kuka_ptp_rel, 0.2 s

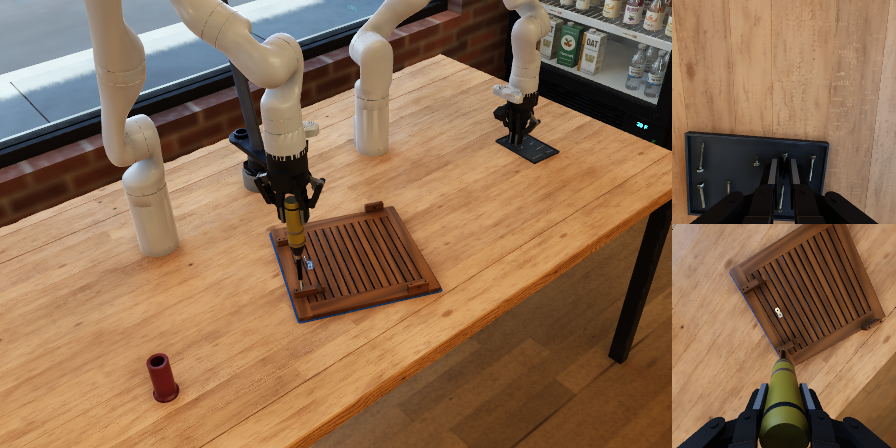R joints 0 18 -27 102 9 61 -82, 430 -184 992, 1 2 -100, 79 61 2, 33. L joints -75 44 -36 115 44 36 99, 312 636 790, -1 0 -100, -100 0 1, 11. Camera 1337 -752 1770, -64 47 -61, 62 79 -4

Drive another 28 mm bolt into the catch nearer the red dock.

R: PTP_REL {A1 0.08, A2 0.12, A3 0.06, A4 0.29, A5 0.08, A6 -0.39, A7 -0.09}
R: GRIP(23.0)
L: PTP_REL {A1 0.03, A2 0.24, A3 0.23, A4 -0.04, A5 0.22, A6 -0.21, A7 -0.03}
